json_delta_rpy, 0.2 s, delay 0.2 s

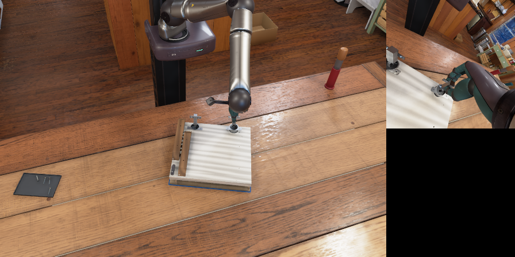R 510 120 115, 0 7 -100, -90 43 3, 9, tips 16 36 123, 23 60 125, 6 61 124, -10 43 56, -22 41 51. Base. Camera 1362 -338 1087, -64 21 -74, 31 95 1

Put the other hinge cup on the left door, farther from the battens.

{"arm": {"position": {"x": 0.0, "y": 0.0, "z": -1.3}, "grip": 0.00}}
